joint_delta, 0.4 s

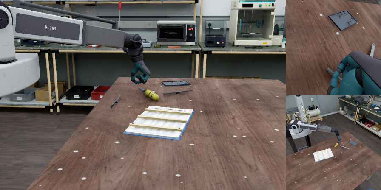R joints -56 80 215 -3 -63 28, 438 621 801, -35 -10 -93, 79 50 -35, 0, tips 18 43 103, 20 54 102, 7 33 72, -8 29 65, -17 31 58. Torso joints 645. Base. Camera 604 -920 1165, -8 96 -26, 100 9 0

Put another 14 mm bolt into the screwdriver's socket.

R526500521568470494500t500503498i501498498m500500500r500500498l501500501 B500500500
